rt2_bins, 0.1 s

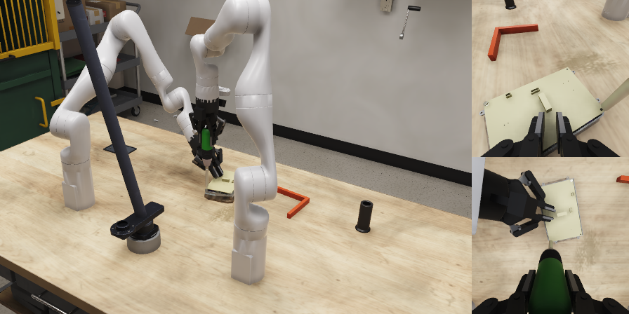R 331 -2 230, 1 2 -100, 0 -100 -2, 36. L 411 13 64, -19 -72 -67, -97 26 0, 14. Camera -912 -861 917, 77 46 -45, 52 -85 2

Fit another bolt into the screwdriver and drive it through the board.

0 128 129 128 128 128 128 178 128 128 128 128 128 128 213
